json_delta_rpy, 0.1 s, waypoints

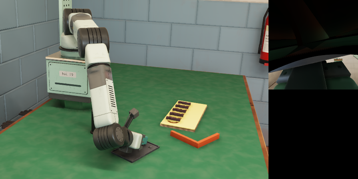R 365 -331 23, 26 88 -40, -96 28 0, 20. Camera 577 -1385 552, -21 93 -31, 97 24 4

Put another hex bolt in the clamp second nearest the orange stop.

{"arm": {"rotation": {"roll": 0.0, "pitch": 0.1, "yaw": 0.1}, "grip": 0.08}}
